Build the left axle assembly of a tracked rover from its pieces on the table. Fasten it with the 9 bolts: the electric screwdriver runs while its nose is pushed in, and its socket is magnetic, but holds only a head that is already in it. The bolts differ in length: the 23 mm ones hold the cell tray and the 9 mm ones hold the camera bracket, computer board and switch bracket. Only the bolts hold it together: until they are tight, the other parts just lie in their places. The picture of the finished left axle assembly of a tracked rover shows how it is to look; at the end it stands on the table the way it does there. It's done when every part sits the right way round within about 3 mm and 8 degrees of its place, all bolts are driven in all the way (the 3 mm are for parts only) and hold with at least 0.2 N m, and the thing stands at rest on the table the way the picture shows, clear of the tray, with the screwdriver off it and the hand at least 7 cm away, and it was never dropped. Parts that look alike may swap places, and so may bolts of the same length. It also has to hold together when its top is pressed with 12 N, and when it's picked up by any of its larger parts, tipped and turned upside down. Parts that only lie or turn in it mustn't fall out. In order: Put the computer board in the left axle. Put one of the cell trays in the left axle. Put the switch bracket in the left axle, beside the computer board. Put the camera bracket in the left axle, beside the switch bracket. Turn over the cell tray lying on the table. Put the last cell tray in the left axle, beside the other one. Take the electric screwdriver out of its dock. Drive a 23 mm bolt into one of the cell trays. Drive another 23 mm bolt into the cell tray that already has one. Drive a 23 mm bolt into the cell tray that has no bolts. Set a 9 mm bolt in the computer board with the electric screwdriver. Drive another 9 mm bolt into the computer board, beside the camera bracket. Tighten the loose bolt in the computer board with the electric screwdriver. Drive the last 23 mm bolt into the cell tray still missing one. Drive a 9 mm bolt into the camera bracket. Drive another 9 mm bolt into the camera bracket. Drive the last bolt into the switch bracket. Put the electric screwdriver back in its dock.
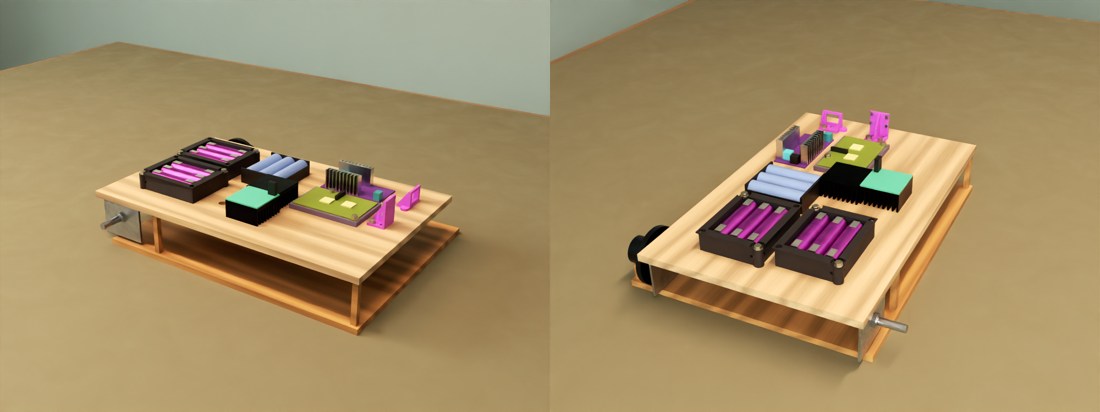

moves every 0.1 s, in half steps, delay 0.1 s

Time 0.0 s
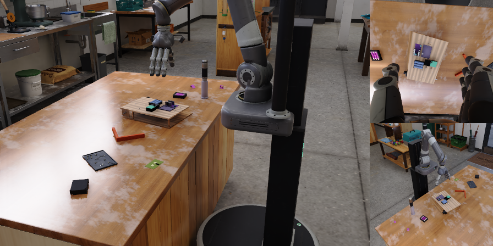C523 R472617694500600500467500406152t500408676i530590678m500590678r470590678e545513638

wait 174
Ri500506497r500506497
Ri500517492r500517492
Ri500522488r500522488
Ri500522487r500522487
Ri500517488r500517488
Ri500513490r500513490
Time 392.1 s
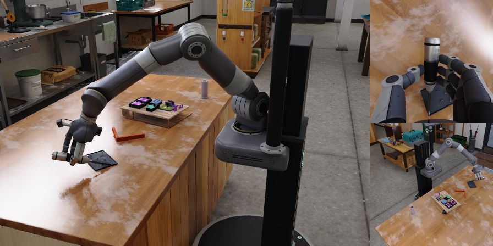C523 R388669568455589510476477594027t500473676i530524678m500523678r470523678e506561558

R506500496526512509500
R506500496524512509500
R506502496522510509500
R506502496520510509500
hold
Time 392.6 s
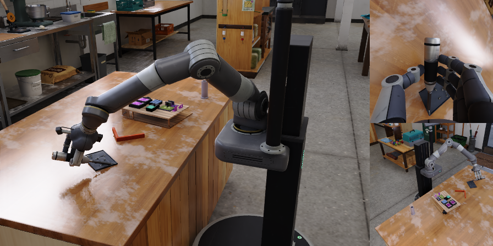C523 R388669567450580533487455588027t500473676i530524678m500523678r470524678e512572538

R504498500
R498496502
R494496498r500485495
R492490496
R490482494
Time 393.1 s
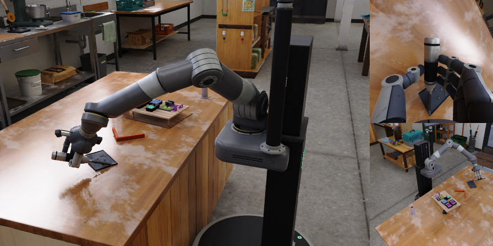C523 R388669566450577539490450586027t500473676i530524678m500523678r470524678e513576533

R494476494500500502500
R502474492498500504500
R513476483496500510500
R521478477495500514500
R521480477495500514500
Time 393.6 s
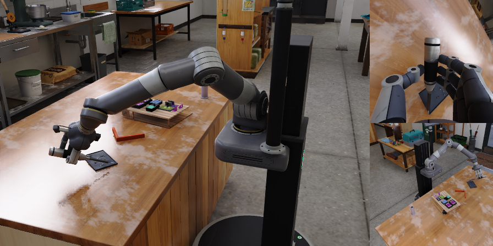C523 R387664564447576538492451587027t500473676i530524678m500523678r470523678e515574533

R515484483496500510500
R508492492
R502496498
hold
hold
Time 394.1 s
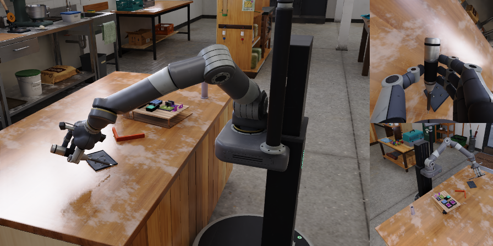C523 R391661560441573536495453588027t500473676i530524678m500523678r470523678e522572530

hold
hold
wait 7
Ri500487496
hold
hold
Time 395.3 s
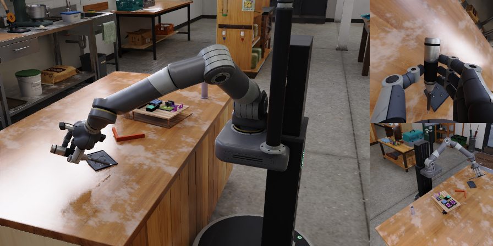C523 R391661560441573536495453588027t500473676i530524678m500523678r470523678e522572530

hold
hold
hold
hold
hold
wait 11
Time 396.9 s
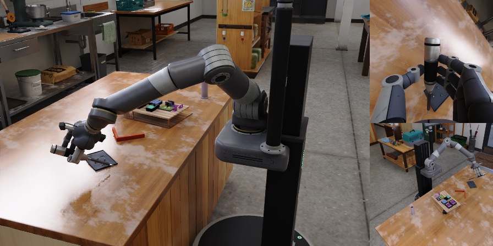C523 R391661560441573536495453588027t500473676i530524678m500523678r470523678e522572530

hold
Rm500486496
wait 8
Ri500487495m500486495
hold
hold
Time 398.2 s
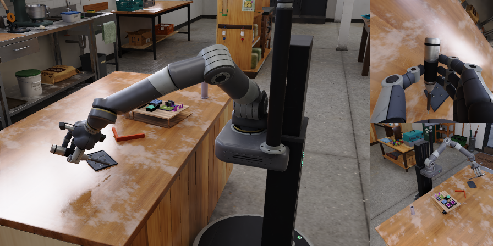C523 R391661560441573536495453588028t500473676i530524678m500523678r470523678e522572530

hold
hold
hold
hold
hold
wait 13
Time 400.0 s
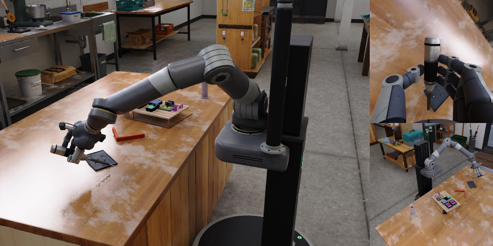C523 R391661560441573536495453588027t500473676i530524678m500523678r470523678e522572530

hold
hold
hold
hold
hold
hold
hold
hold
Ri500487496
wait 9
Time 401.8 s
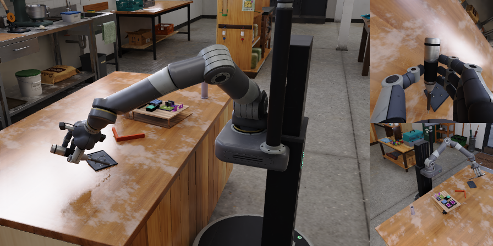C523 R391661560441573536495453588027t500473676i530524678m500523678r470523678e522572530

hold
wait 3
R502496500
R502494500
R502488500
R502480502
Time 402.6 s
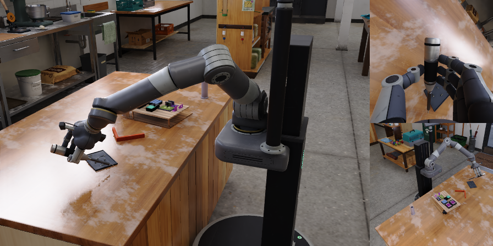C523 R391661560441573536495453588027t500473676i530524678m500523678r470523678e522572530

R508476508498502498500
R521480517494504494500
R537492530491506488500
R554508543487508485500
R562520549483506481500
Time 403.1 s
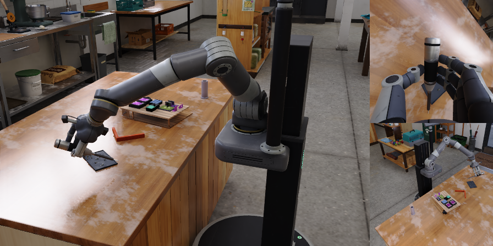C523 R395657564446577534496457590027t500473676i530524678m500523678r470523678e524566535

R571524555483508479500
R573524559483508479500
R573524559483506477500
R571526559483506477500
R571526557483506477500
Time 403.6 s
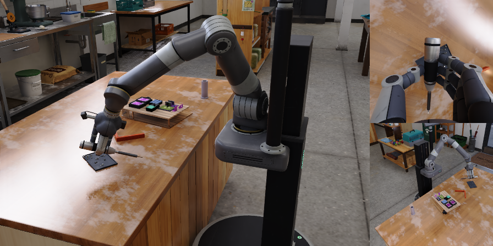C523 R414664579463590524495472596027t500473676i530524678m500523678r470523678e524553552

R569526555481504477500
R567526557481504477500
R567526557483504477500
R567526553483502477500
R560526547485502479500
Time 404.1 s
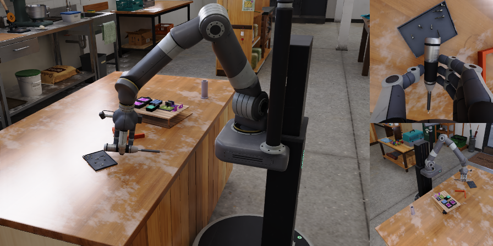C523 R434673594484598509495490599027t500473676i530524678m500523678r470523678e522546569

R546524538487500483500
R529520525491500488500
R513516515
R502512508500500498500
R500508502500500498500
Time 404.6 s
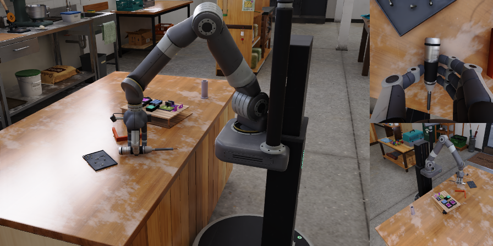C523 R445679603497600500495500600027t500473676i530524678m500523678r470523678e517546577

hold
Rt500526490
Rr500485494
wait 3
R500502500t500522491i500489496m500488496r500487495
Rt500510497i500495498m500495498r500494498
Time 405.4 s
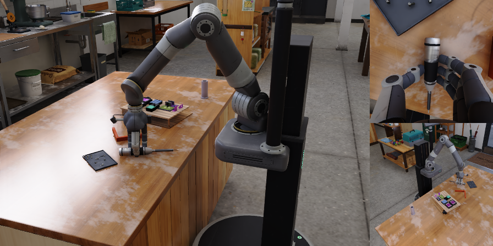C523 R445681603497600500495500600027t500473676i530524678m500523678r470523678e516546576

Rt500499500i500501500m500501500r500501500
Rt500498500i500502500m500502500r500502500
Rt500497500i500503500m500503500r500503500
Rt500497500i500504500m500504500r500504500
hold
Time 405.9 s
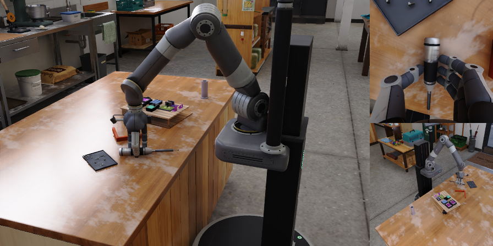C523 R445681603498600500495500600034t500469676i530526677m500526678r470526678e516547576

hold
Ri500502500m500502500r500502500
Rm500502500
hold
Rr500501500
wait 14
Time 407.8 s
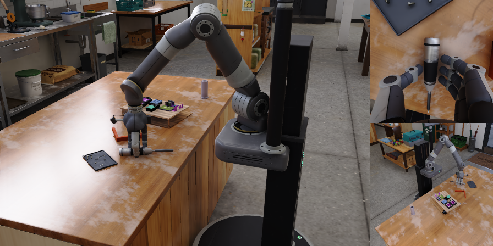C523 R445681603498600500495500600039t500467676i530530678m500530678r470530678e516547576

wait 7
R502500500500500498500
R504500498500500496500
R502502498500500496500
hold
R500500502
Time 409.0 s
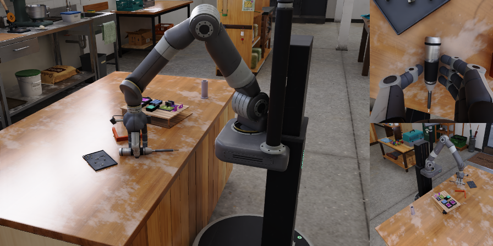C523 R445681602500600500495500600040t500467676i530530678m500530678r470530678e515547576

Rt500503500i500498500m500497500r500497500
Rt500505500i500496500m500495500r500496500
Rt500505500r500496500
Rt500505500i500496500m500496500r500496500
Rt500499500i500496500m500496500r500496500
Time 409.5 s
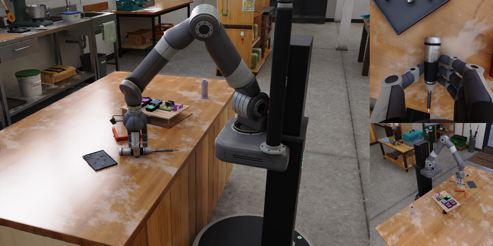C523 R445681602500600500495500600032t500471676i530527678m500526678r470527678e515547576

Rm500500501r500496500
Rt500506499i500499500m500499500r500499500
Rt500518494i500495498m500494498r500495498
Rt500527490i500490497m500488496r500490497
Rt500528488i500487496m500486495r500486495
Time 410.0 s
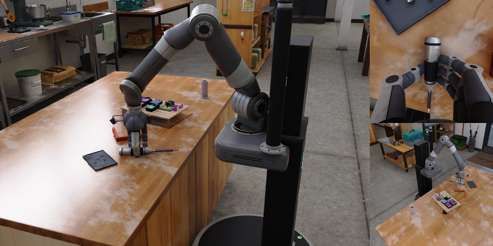C523 R445681602500600500495500600029t500473676i530525678m500525678r470525678e515547576

Ri500485496m500484495r500485495
Rt500526489i500485495
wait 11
Rt500526490
hold
hold
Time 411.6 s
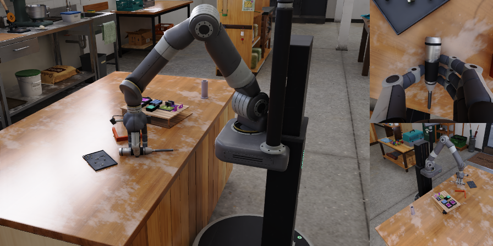C523 R445681602500600499495501600027t500474675i530525678m500525678r470525678e515547576

Rr500485495
hold
hold
hold
Rm500485495
hold
hold
hold
hold
hold
hold
hold
Rt500526490
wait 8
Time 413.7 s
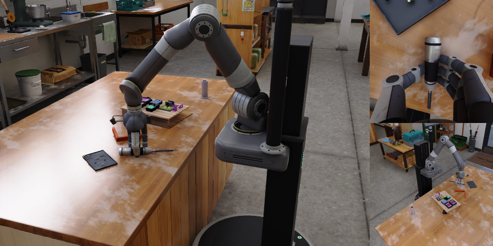C523 R445681602500600499495501600028t500474675i530525678m500525678r470525678e515547576

hold
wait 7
R500496500r500484495
R500492502i500485495
R500480502t500525490
R498464506500500502500
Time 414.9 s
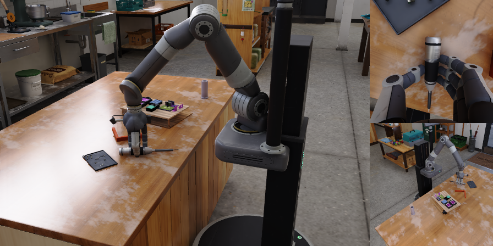C523 R445681603500600500495500600028t500474675i530525678m500525678r470525678e515547576

R497442518500498508500
R496426534499496514500
R492418550497494520500
R489416563497492524500
R487418571497492528500
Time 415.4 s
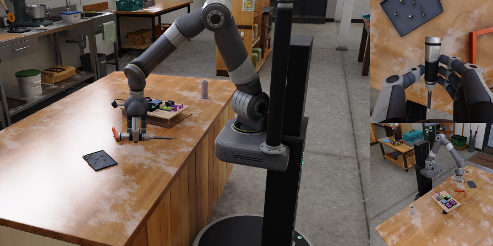C523 R444665610489599498492501600028t500474675i530525678m500525678r470525678e528540584

R490424575497492530500
R492430578497492530500
R494432580496492532500
R498438584494492532500
R500442588494492532500
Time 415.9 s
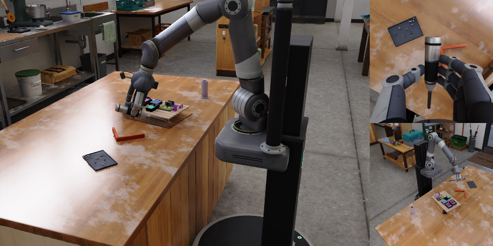C523 R440644630462592493484500599028t500474675i530525678m500525678r470525678e546534598

R502450588494492532500
R506456588494490532500
R506462590492490532500
R507466594492492532500
R511468594492492532500
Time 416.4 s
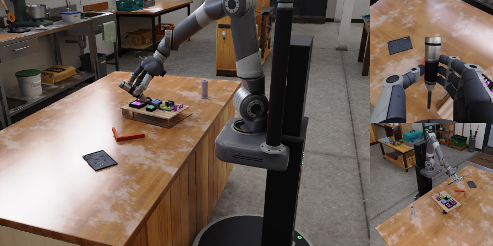C523 R441631655437576483475501597027t500474675i530525678m500525678r470524678e547534603

R516468593492490532500r500485494
R516472593491492530500
R514480591491492530500e419538564
R514484587491492528500r500485495
R514488587491492526500
